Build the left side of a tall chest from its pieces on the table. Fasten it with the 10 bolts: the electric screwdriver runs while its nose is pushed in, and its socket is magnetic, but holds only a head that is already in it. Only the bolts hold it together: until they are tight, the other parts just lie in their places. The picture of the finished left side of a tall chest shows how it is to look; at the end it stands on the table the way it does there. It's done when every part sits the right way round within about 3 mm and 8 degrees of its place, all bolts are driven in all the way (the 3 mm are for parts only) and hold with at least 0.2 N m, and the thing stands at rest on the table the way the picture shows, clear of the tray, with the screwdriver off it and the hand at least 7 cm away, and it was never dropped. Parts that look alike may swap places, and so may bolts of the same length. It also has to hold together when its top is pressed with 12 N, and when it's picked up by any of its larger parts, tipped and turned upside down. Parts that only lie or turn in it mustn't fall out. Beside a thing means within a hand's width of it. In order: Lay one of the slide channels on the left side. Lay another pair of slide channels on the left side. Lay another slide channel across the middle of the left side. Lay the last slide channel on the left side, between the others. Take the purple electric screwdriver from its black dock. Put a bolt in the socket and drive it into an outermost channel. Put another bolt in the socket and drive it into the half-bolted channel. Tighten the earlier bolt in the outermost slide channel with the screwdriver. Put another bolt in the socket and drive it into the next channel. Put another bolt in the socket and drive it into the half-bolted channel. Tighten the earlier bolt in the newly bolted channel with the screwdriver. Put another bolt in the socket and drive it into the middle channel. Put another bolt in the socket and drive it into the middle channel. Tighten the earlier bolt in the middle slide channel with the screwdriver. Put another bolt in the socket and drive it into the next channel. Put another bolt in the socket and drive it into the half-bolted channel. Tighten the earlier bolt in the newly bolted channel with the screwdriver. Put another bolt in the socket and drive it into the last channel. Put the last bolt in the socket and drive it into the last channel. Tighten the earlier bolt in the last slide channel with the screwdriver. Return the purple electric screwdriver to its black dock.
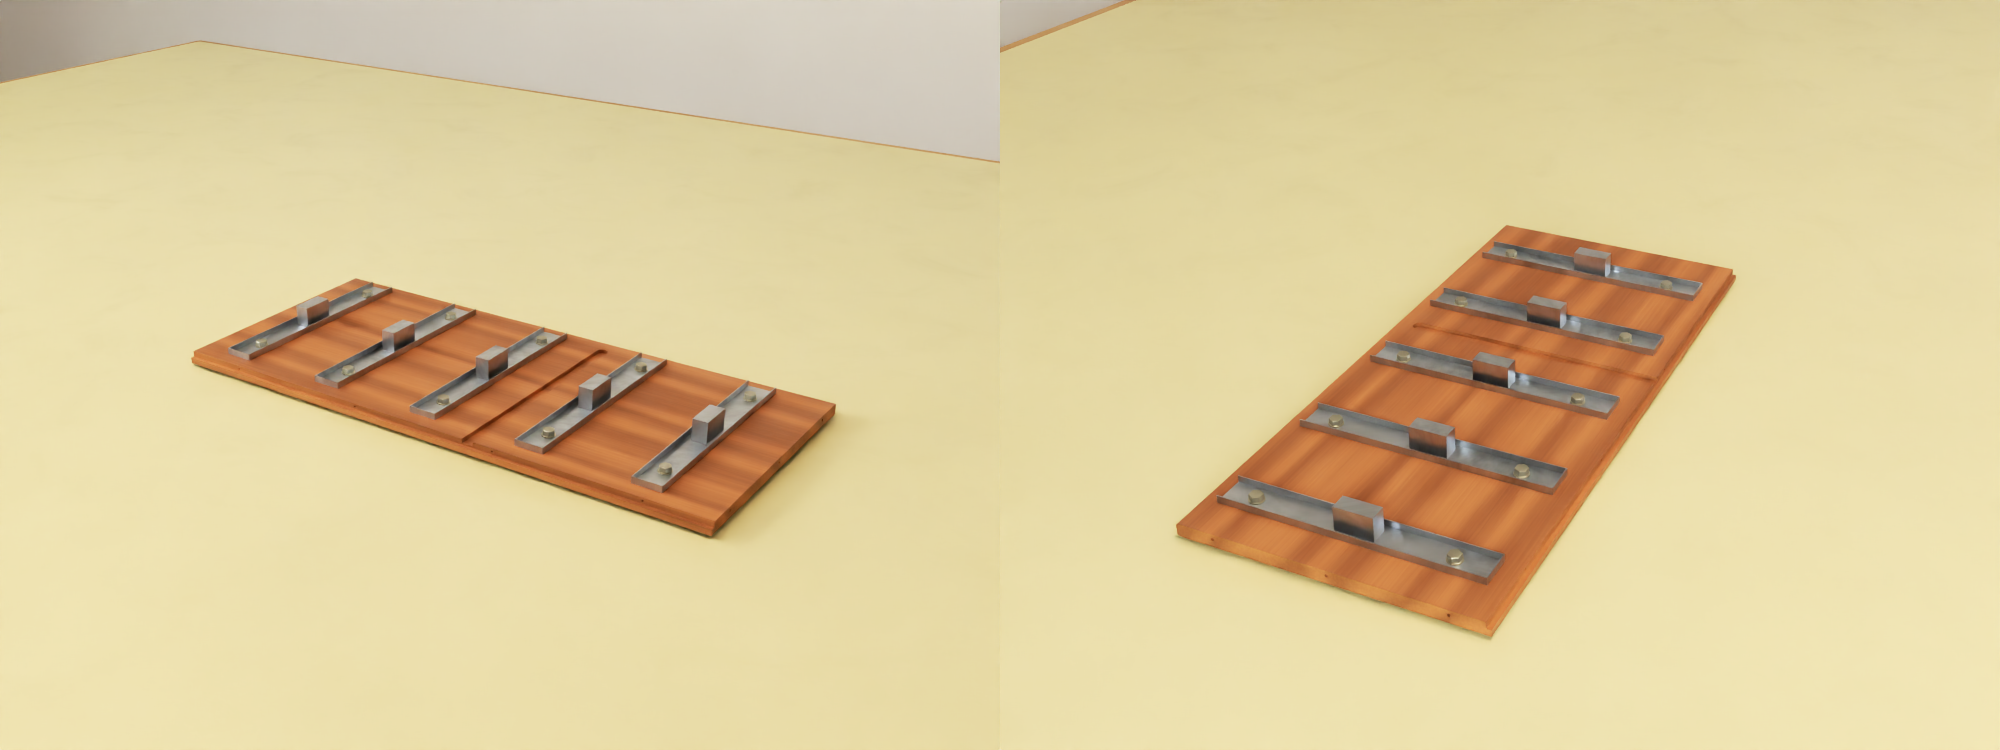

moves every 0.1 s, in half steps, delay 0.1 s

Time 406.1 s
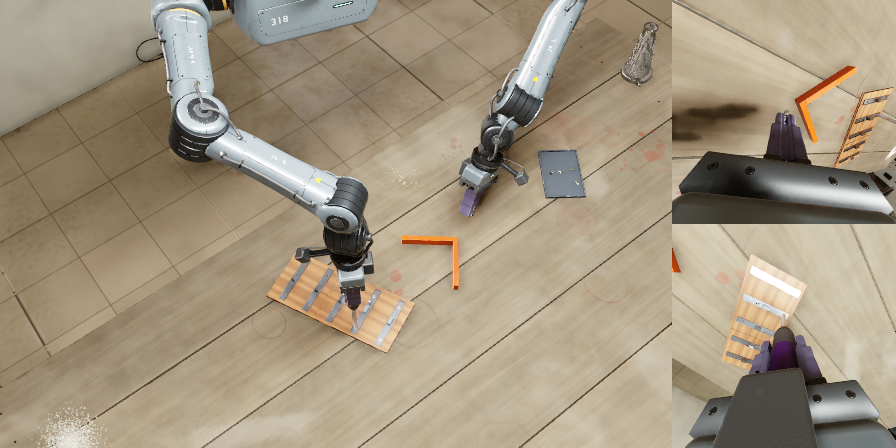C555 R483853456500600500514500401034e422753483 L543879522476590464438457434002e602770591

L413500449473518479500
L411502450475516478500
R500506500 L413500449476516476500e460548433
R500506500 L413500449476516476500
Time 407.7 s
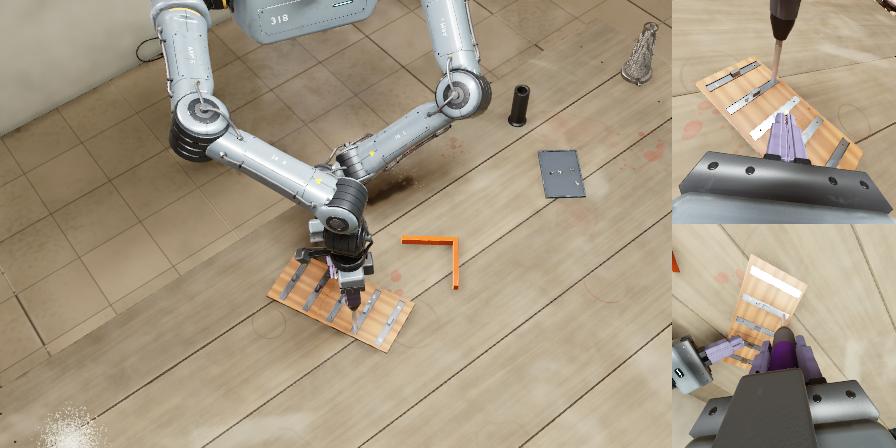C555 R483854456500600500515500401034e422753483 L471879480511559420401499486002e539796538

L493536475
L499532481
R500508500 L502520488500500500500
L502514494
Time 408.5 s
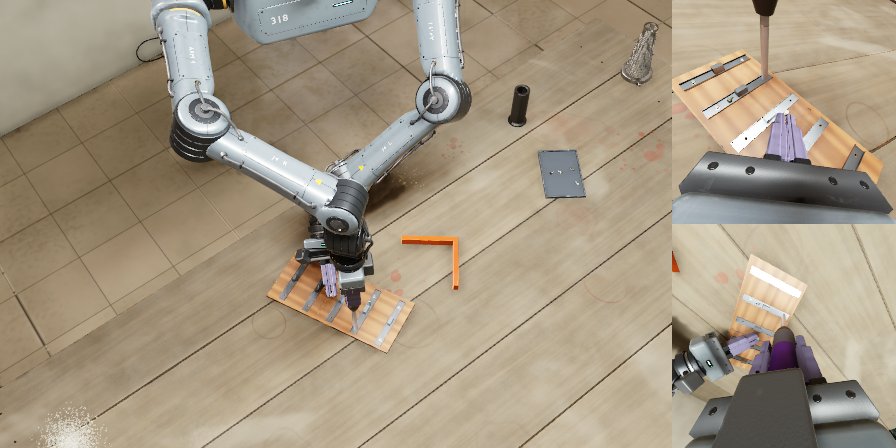C555 R483854455500600501515500401034e422753483 L470887475512558419401501486002e532800540

hold
hold
hold
R499506502501504498500
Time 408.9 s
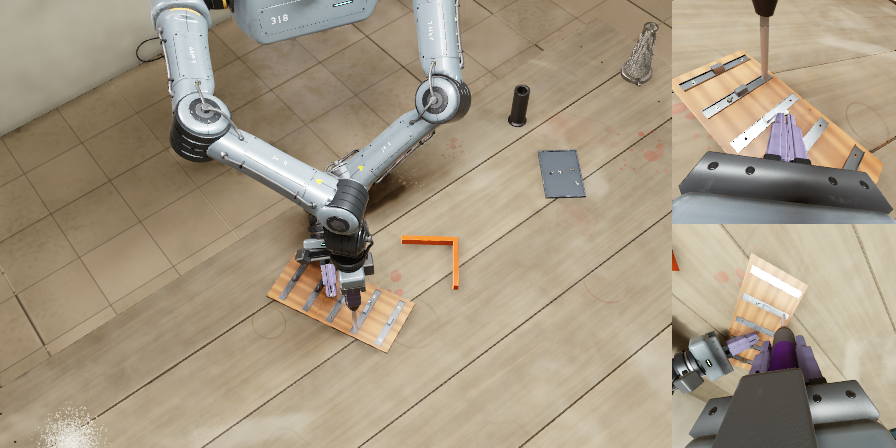C555 R483854455500600501515500401034e422753483 L470887475512558419401501486002e532800540

hold
hold
hold
hold
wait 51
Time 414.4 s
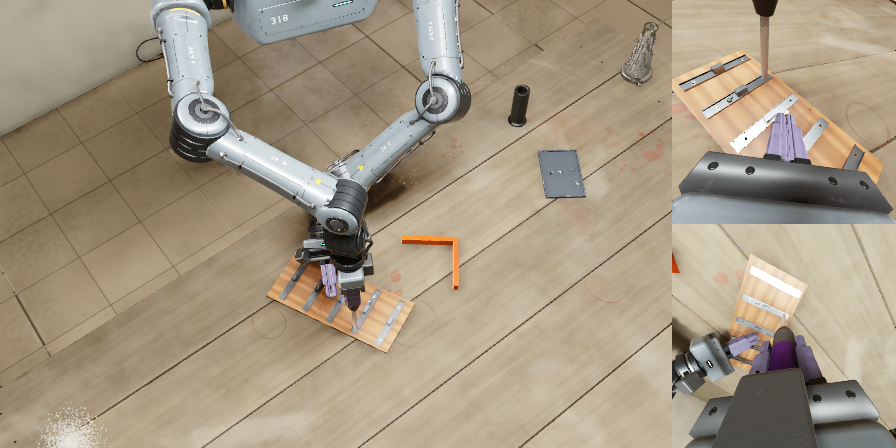C555 R483854455501600500514500401034e422753483 L470887475512558419401501486002e532800540

hold
hold
hold
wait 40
R499502502500496500500
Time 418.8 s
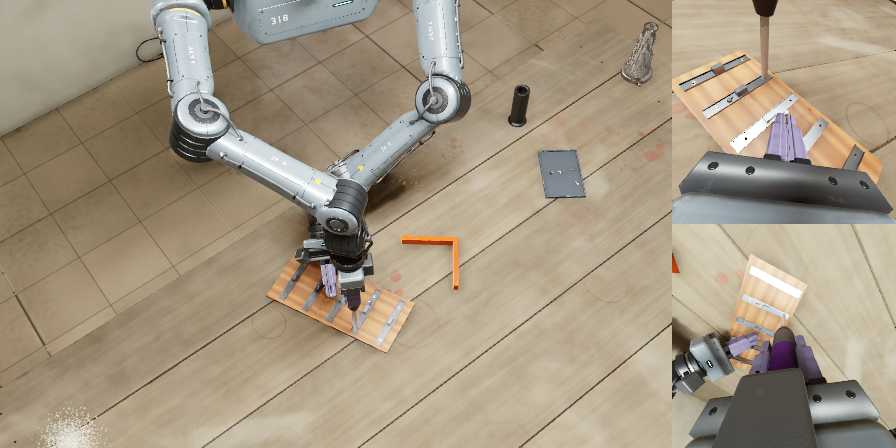C555 R483854455501600500514500401034e422753483 L470887475512558419401501486002e532800540

R499498502500490500500
R499490502
R499482502
R505470506
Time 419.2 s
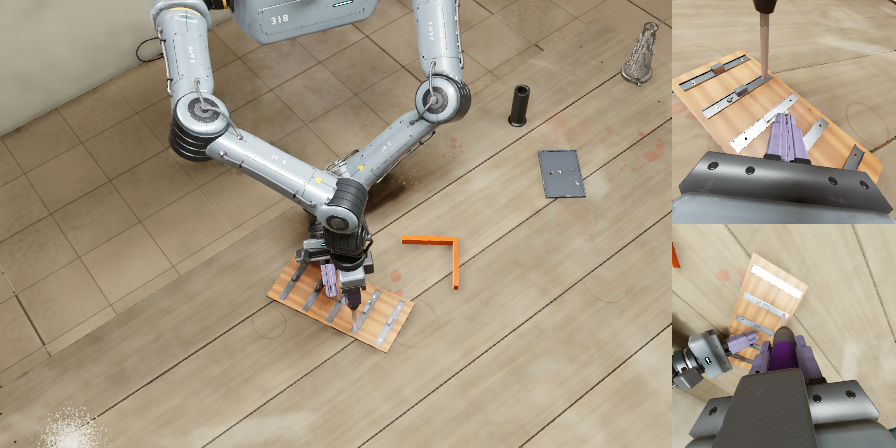C555 R483853456501600500518500402034e421752482 L470887475512558419401501486002e532800539

R510470516
R518482537500502500500
R529492555500504500500
R535498565502504501500
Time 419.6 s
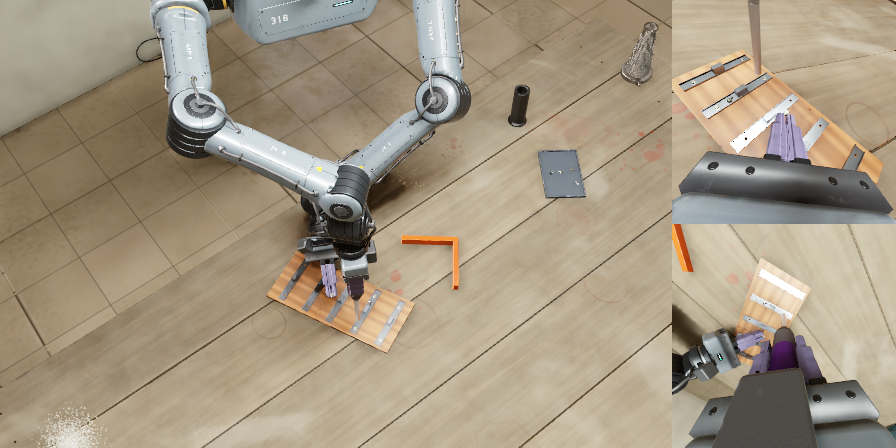C555 R487848462501600500517500401034e422750482 L470887475512558419401501486002e532800540

R535500565502504501500e525496506
R526504552500504500500e524486505
R515508534
R507512517
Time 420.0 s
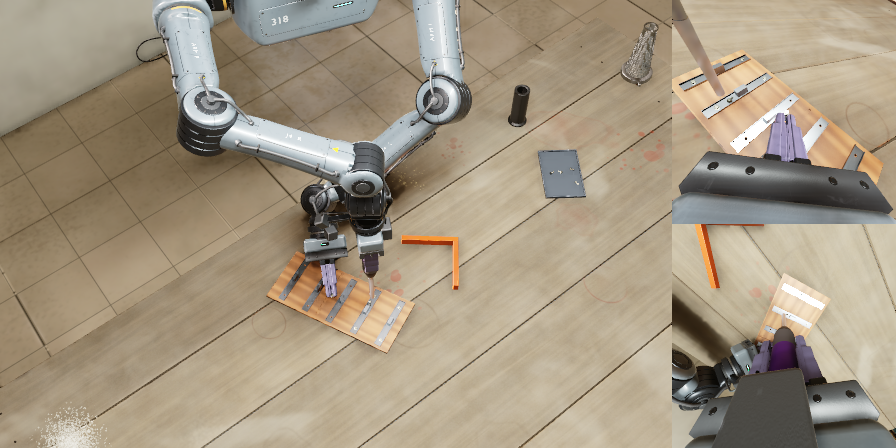C555 R494849474500600500514500401034e427749483 L470887475512558419401501486002e532800539

R502518507
R500512500
R500506500
R500502500
